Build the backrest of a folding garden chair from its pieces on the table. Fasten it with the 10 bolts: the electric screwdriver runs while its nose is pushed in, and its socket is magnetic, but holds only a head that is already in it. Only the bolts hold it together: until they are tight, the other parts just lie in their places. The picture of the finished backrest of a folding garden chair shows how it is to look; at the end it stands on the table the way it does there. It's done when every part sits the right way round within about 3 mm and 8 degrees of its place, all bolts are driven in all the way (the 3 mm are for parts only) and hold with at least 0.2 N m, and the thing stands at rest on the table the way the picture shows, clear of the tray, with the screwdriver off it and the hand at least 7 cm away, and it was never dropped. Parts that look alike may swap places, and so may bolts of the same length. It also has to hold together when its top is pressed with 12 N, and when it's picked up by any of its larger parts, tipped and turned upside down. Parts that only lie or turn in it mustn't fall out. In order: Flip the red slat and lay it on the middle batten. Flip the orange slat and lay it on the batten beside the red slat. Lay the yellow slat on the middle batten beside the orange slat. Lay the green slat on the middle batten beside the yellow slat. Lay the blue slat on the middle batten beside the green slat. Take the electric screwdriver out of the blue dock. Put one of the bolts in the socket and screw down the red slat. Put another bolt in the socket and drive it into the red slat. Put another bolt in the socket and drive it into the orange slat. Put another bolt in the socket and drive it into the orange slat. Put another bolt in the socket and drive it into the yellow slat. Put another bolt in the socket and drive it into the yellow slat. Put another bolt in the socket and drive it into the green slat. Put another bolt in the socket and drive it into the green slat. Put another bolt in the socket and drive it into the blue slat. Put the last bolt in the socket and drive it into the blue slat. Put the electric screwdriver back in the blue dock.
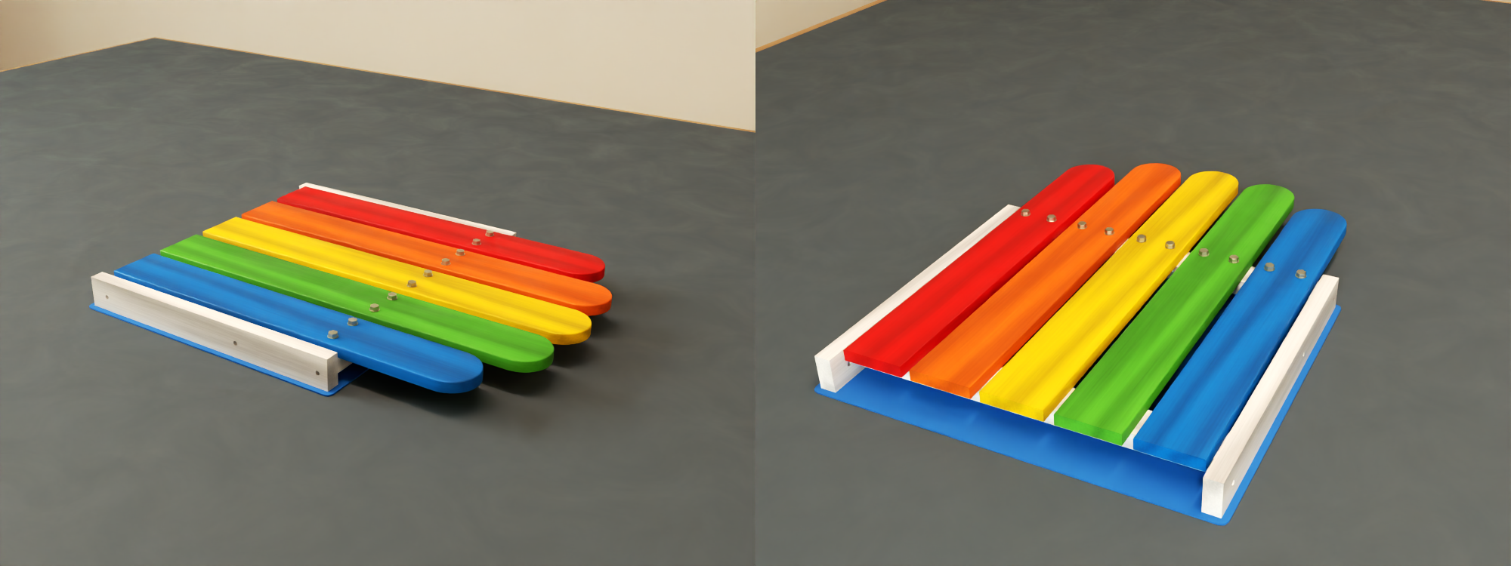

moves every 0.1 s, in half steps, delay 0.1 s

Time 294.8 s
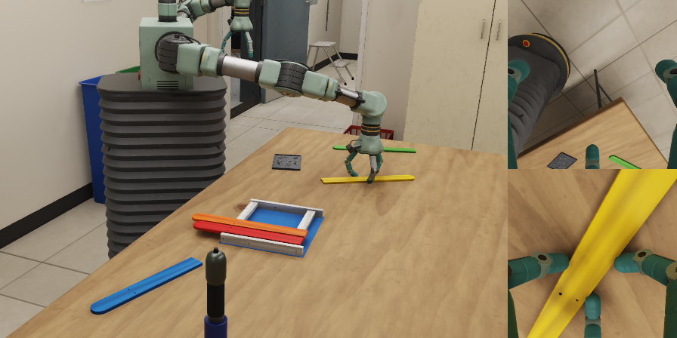C520 R597664695499600500484500599051t500465638i528516638m472517638e532583682 L492593875500600500546500589141t500578647i568461647m432461647e430555902

Rt500503499i498499498m502498498
hold
Rt500503499
Rt500503498i499499498m501499498
Rt500504498
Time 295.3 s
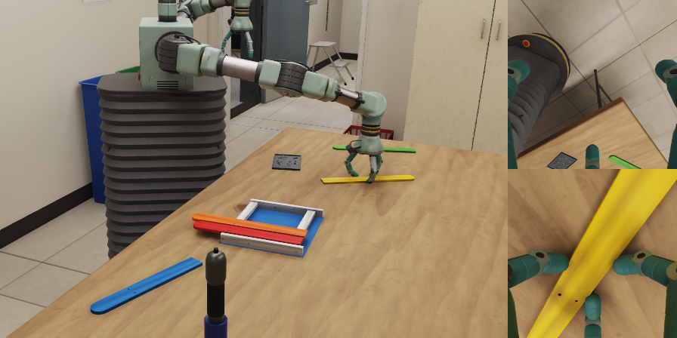C520 R597664695499600500484500599048t500465637i526516636m474516636e532583682 L492593875500600500546500589141t500578647i568461647m432461647e430555902

Rm502498498
Rt500504498i499498498m502498498
Rt500504498i498498498
hold
R497494500
R496484499
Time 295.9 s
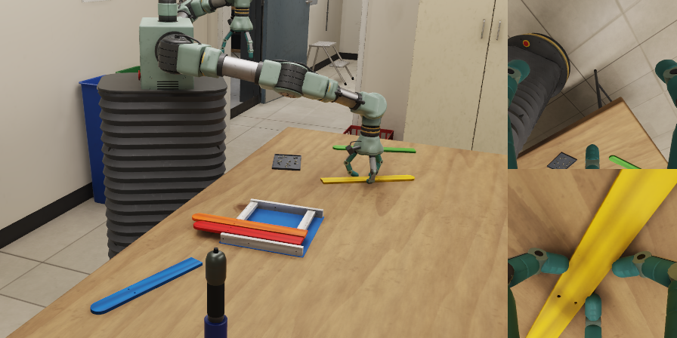C520 R597665695499600500484499599046t500466635i525516634m475516634e532583682 L492593875500600500546500589141t500578647i568461647m432461647e430555902

R497468498
R497452498t500506497i497497497m503497497
R498444496t500506497m504497497
R497448498i497497497
